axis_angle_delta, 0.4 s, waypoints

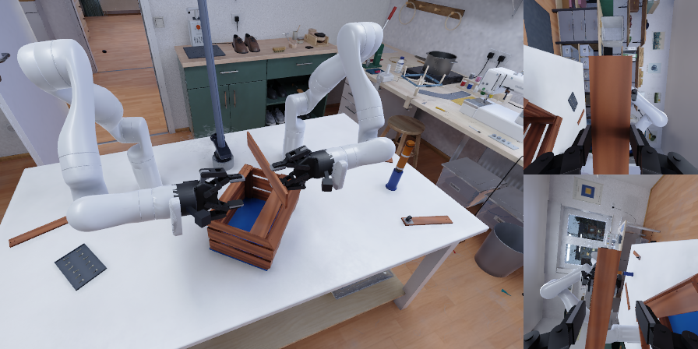R 543 -90 341, 0 99 -12, 16 -12 -98, 66. L 521 34 343, -2 -100 -4, -1 -4 100, 48. Camera 1016 -216 807, -71 29 -64, 36 93 3

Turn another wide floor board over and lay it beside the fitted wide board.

right position: 0.8 3.7 0.3; rotation: 0.57 0.82 -0.09 10.9
left position: 0.2 -0.7 0.2; rotation: -0.96 0.29 -0.01 2.1; gripper: 3.9
